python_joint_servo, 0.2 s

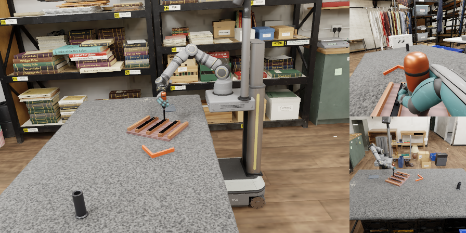R joints 17 52 41 93 48 45 -59, 452 295 143, -55 56 -62, 67 74 8, 0, tips 13 30 102, 17 38 103, 4 37 101. Torso joints 511. Base. Camera 358 2042 743, 3 -93 -36, -100 -1 -6
arm.servo_j([0.299, 0.906, 0.719, 1.621, 0.840, 0.788, -1.022])
arm.gripper.move(0.000)
arm.move_thumb(0.013, 0.030, 0.102)
arm.move_index(0.017, 0.038, 0.103)
arm.move_middle(0.004, 0.037, 0.101)
torso.move(0.511)
base.move(0.000, 0.000, 0.000)

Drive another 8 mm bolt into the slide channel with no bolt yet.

arm.servo_j([0.300, 0.905, 0.720, 1.620, 0.839, 0.787, -1.027])
arm.move_thumb(0.014, 0.051, 0.093)
arm.move_index(0.016, 0.024, 0.096)
arm.move_middle(0.004, 0.036, 0.101)
